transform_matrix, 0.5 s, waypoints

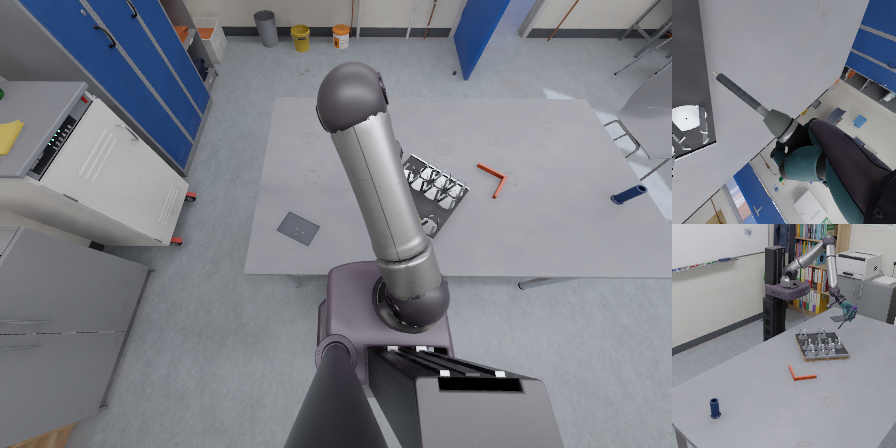R 639 -55 202, 67 -68 -30, 49 70 -51, 0, tips 35 64 103, 20 37 68, 6 36 68, -9 32 63, -22 31 61. Base. Camera 3 155 838, 41 1 -91, 1 -100 0
matrix: -0.559 0.492 0.667 0.639 -0.195 0.704 -0.683 -0.055 -0.806 -0.512 -0.298 0.202; gripper: 0.000; thumb: 0.035 0.064 0.103; index: 0.020 0.037 0.068; middle: 0.006 0.036 0.068; ring: -0.009 0.032 0.063; little: -0.022 0.031 0.061
base: 0.000 0.000 0.000

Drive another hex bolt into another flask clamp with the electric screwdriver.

matrix: -0.165 0.352 0.921 0.662 -0.106 0.922 -0.371 -0.159 -0.980 -0.160 -0.115 0.238; thumb: 0.034 0.066 0.101; index: 0.021 0.044 0.056; middle: 0.005 0.045 0.061; ring: -0.010 0.041 0.055; little: -0.022 0.039 0.048
